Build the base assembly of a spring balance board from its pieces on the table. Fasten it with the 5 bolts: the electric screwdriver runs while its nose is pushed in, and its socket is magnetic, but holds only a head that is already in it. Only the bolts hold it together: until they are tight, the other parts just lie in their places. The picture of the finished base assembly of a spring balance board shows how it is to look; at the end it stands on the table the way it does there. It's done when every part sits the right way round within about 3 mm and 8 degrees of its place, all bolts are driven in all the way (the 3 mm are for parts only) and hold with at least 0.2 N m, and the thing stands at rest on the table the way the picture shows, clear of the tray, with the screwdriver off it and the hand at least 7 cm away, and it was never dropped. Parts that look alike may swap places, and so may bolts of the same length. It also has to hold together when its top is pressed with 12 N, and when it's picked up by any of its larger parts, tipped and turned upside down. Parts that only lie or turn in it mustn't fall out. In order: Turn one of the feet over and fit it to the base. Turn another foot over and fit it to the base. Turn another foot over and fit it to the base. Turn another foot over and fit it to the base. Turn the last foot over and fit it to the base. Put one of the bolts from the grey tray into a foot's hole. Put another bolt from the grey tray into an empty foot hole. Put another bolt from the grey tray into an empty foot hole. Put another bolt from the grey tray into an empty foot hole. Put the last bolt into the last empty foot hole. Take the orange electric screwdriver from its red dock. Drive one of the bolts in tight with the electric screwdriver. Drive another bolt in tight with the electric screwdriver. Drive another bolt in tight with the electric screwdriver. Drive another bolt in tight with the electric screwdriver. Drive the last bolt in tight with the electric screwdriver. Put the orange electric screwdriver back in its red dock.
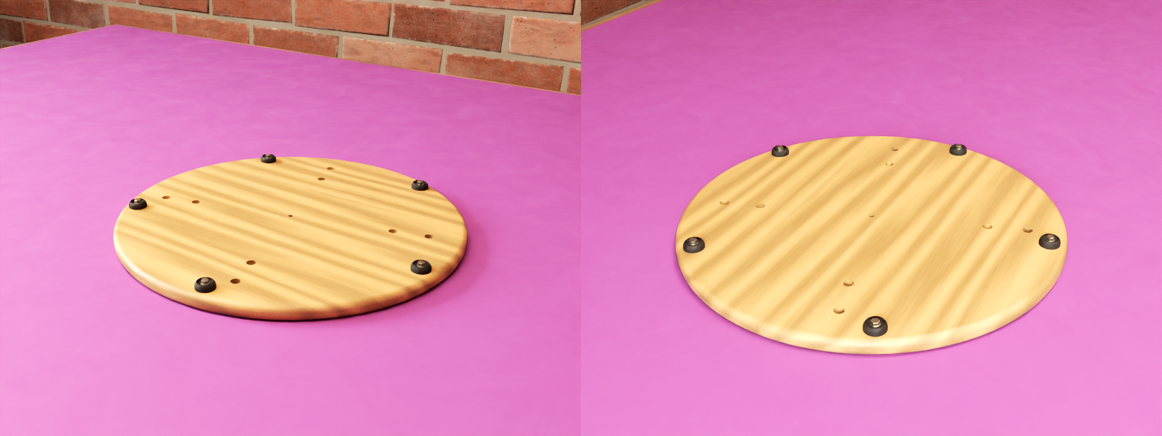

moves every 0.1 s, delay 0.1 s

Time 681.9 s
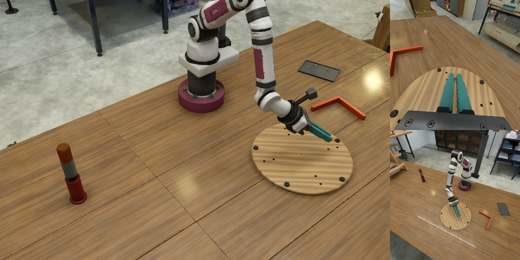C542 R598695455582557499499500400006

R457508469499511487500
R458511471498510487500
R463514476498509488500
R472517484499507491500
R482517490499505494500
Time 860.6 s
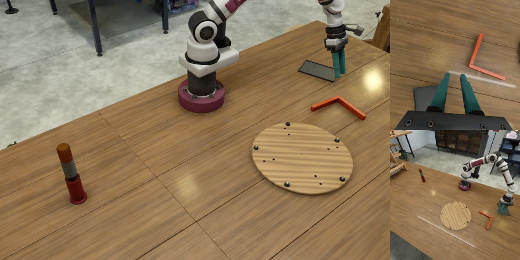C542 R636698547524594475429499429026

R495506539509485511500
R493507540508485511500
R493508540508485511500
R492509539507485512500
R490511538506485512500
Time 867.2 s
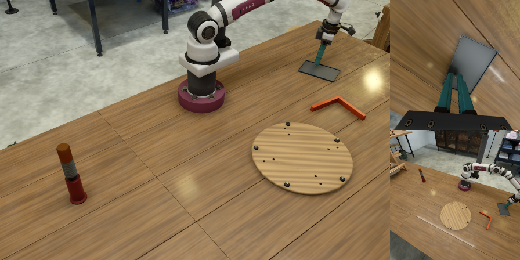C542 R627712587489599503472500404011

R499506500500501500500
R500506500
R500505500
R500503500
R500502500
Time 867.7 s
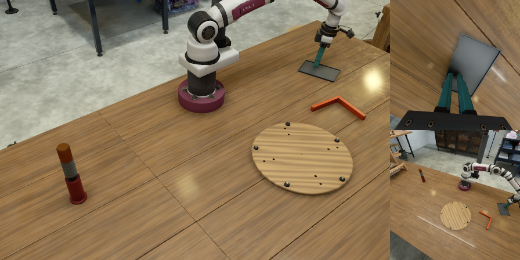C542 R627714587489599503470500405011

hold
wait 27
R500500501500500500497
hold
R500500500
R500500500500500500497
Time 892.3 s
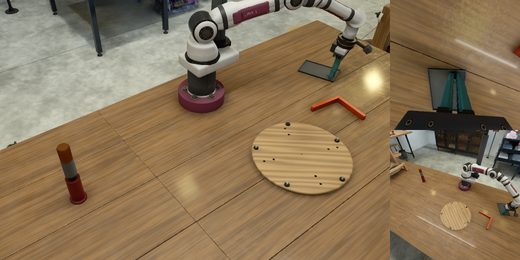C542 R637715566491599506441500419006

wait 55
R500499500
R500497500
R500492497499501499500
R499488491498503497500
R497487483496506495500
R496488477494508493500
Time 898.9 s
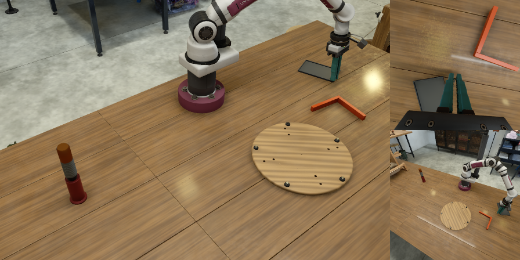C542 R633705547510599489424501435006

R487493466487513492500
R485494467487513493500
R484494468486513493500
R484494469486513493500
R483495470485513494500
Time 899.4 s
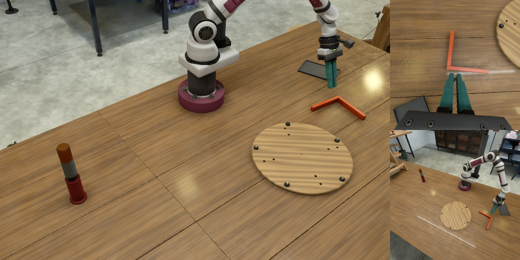C542 R624702530519591464411500454006

R482495472485513495500
R481496473485513495500
R481497473485513496500
R480498474484513497500
R479499476484513497500
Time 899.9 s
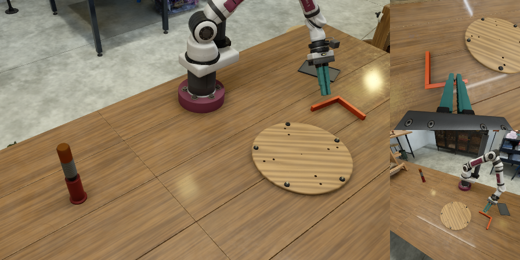C542 R614699516515577438403500476006

R478500477484513497500
R477500477484513498500
R478500478484513499500
R478501480484513500500
R477502481484513501500
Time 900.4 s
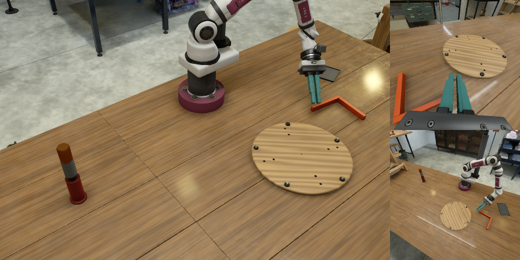C542 R602699504501557418400500499006

R477504483485513501500
R478506484485513502500
R480509486487511502500
R484511489489509502500
R490509494493506501500
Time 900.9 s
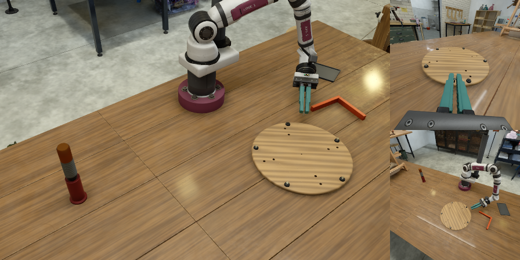C542 R591703496480534408402500521006

R496505499
R500502500
hold
hold
hold
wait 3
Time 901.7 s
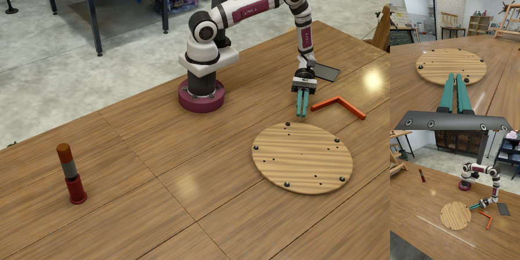C542 R589705495477530408403500525006

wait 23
R499500500
R498500500
R495500498
R490500496
R484500494
R480501493
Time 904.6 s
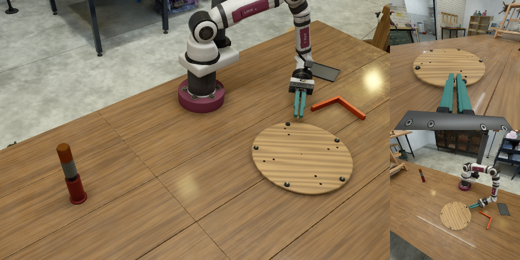C542 R585705494477530407403500524006

R480503494
R487504496
R494504498
R498504499
R499504500
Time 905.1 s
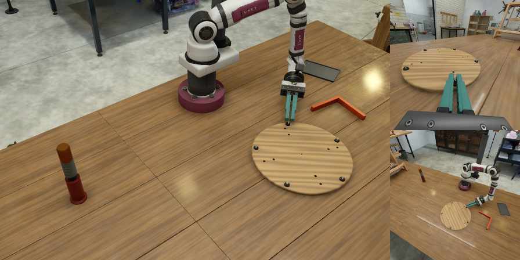C542 R579707492477530407403500524006

hold
R499502500
hold
hold
hold
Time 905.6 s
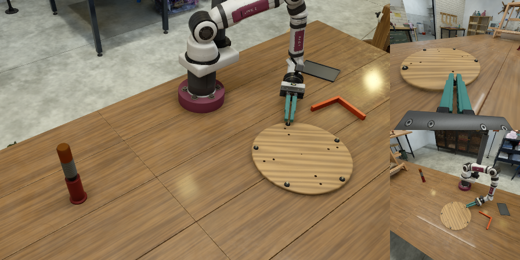C542 R579707492477529407403500524006

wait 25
R500501500
hold
R501500501
hold
hold
hold
R500501500
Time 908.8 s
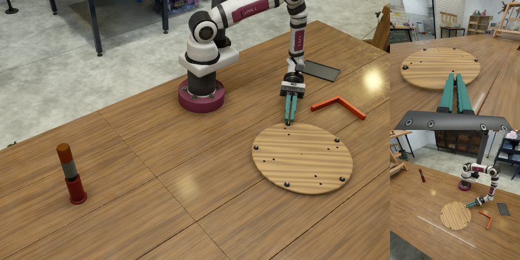C542 R579707492477530407403500524006

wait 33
R499501499
hold
hold
R499501500
hold
hold
hold
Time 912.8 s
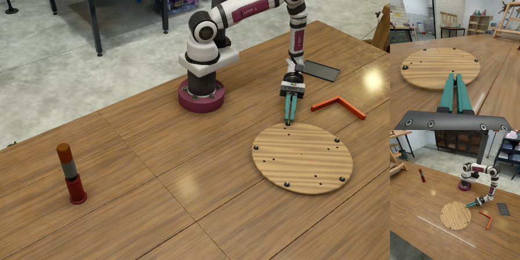C542 R579707492477530407403500524006

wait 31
R500501499
hold
hold
hold
R501501499
hold
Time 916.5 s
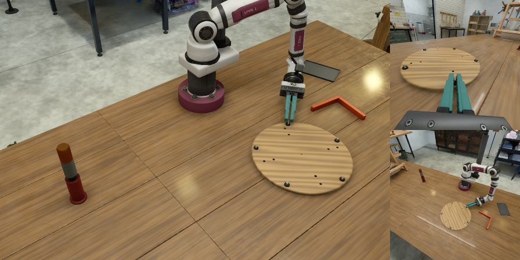C542 R579707492477530407403500524006

hold
R501500500
hold
R500501500
hold
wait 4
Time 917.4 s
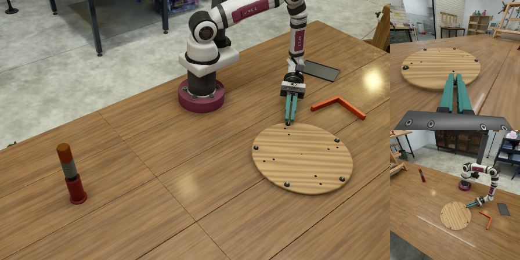C542 R579707492477530407403500524006

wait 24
R499500499
R498500499
hold
R498500500
hold
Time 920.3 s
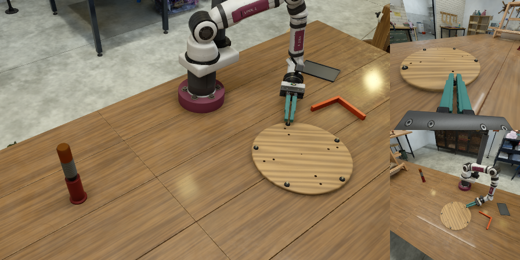C542 R579707492477530407403500524006

hold
hold
R501501501
hold
hold
hold
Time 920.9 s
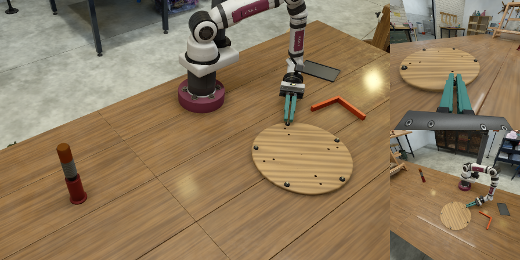C542 R578707492476530407403500525006

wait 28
R501500501
R502498501
R503495501
R511494503
R522495507
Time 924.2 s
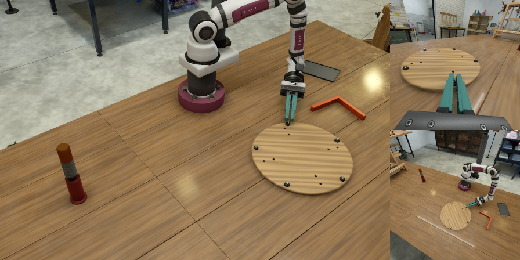C542 R579706492477530407403500524006

R525497508
R518499506
R511500503
R506500501
hold
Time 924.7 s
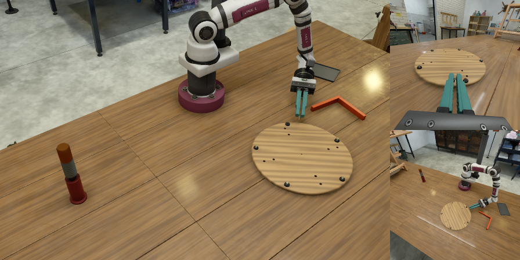C542 R589705495476530408403500525006

R501500500
hold
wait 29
R499500500
R495500499
R489501497
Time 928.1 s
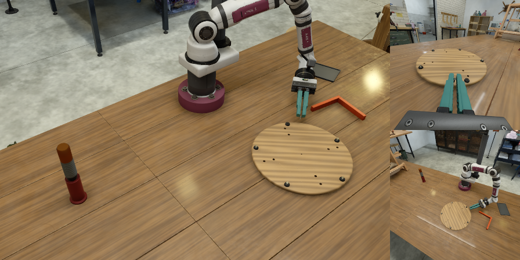C542 R589705495477530408403500525006

R484501495
R480501494
R479502494
R486504495
R493505497
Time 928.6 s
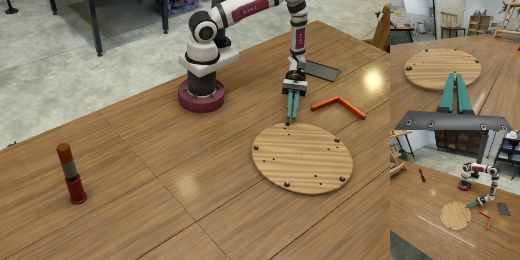C542 R580706493477530407403500524006

R497505499
hold
R500501500
hold
hold
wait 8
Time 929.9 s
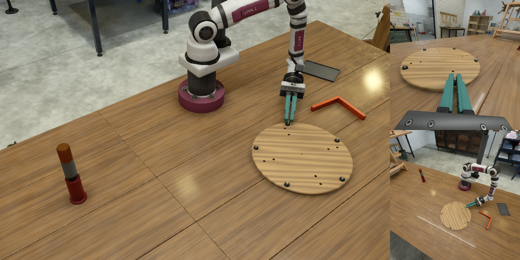C542 R579707492477530407403500524006

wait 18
R499501500
hold
R499500500
hold
R500500501
R500500501
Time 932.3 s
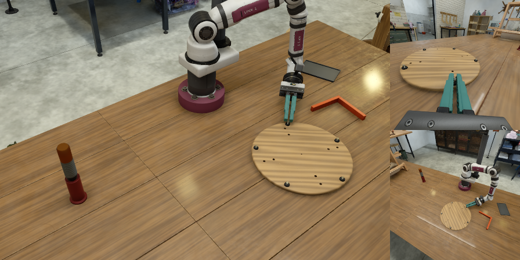C542 R578707492477530407403500524006

hold
R500500499
hold
R501501499
hold
hold
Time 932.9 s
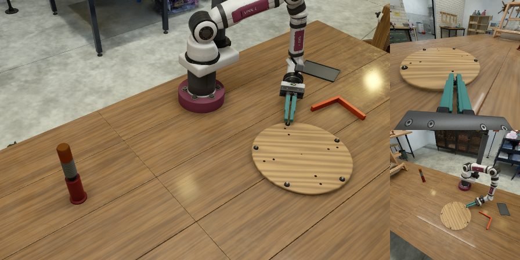C542 R579707492477530407403500525006

hold
hold
hold
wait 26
R501501500
hold
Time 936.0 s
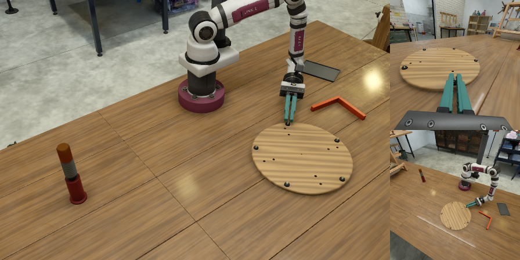C542 R579707492476530407403500525006

R501501501
hold
R500501501
R500501500
hold
R500501500
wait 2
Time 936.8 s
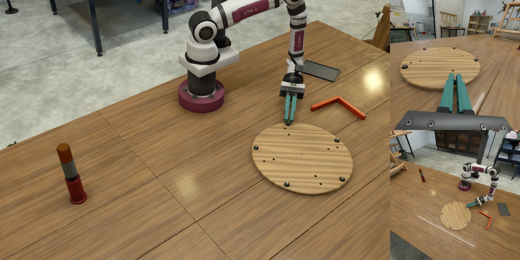C542 R579708492477530407403500524006

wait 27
R500500499
hold
R500501499
R500502500
R500502500
R500502500
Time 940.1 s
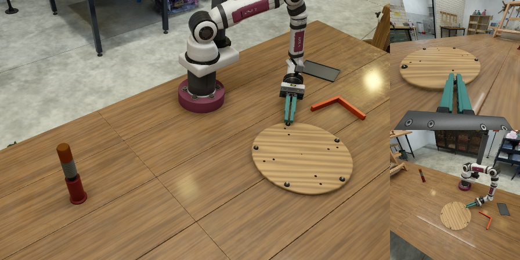C542 R579708492477530408403500524006

hold
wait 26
R500500500500500500508
hold
hold
hold
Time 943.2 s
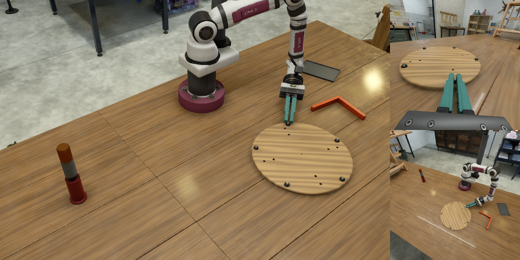C542 R579709492477530408403500524009

hold
hold
hold
hold
hold
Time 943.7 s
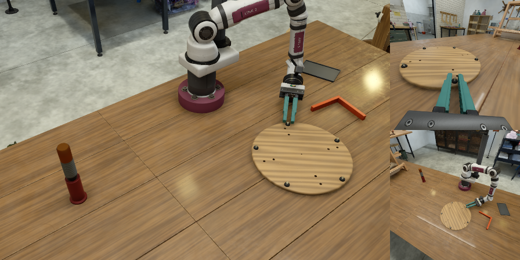C542 R579709492477530408403500524014

hold
hold
hold
hold
hold
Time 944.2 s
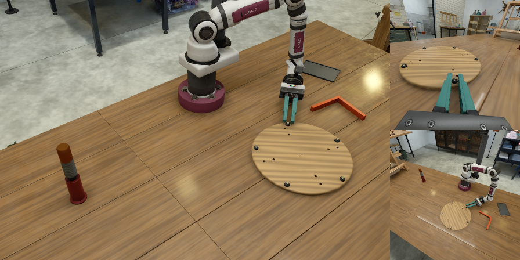C542 R579709492477530408403500524014

hold
hold
hold
hold
hold
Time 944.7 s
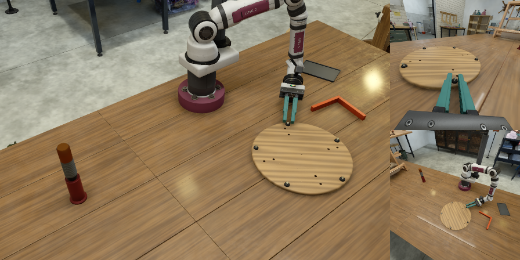C542 R579709492477530408403500524014

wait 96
R500499500
R500498500
R499493499501501500500
R495487497501502500500
R485482492504507499500
R475480487507513498500
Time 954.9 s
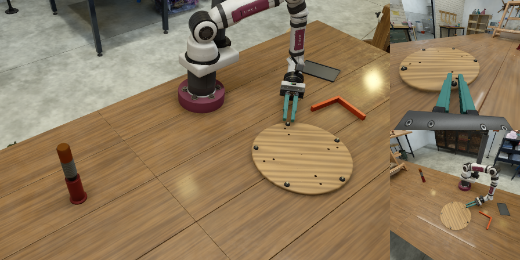C542 R577705491475532409404500527014

R470481485508516497500
R469483485508517497500
R468485485508517496500
R468486485507517496500
R468487485507517495500
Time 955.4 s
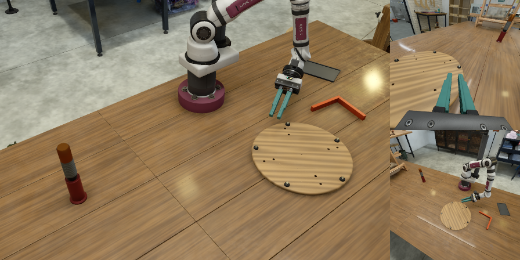C542 R561696483454547425415500553014

R469487485507517495540
R468487485507517495540
R467488485506517494540
R467488484505517494527
R468488484505516494500
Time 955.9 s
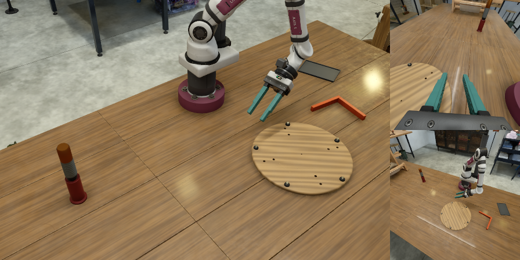C542 R545690476441560447433500574046

R469488484505516493500
R469488484505517493500
R469488484504517493500
R469488483503516492500
R468488483502516492500
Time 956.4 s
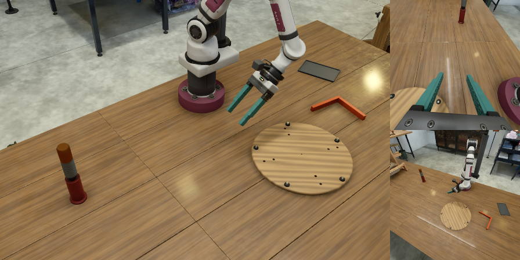C542 R527683468438573472459499591058

R468489483502516492500
R467490483501516492500
R467490482501516492500
R468490483501516492500
R468490483500516492500
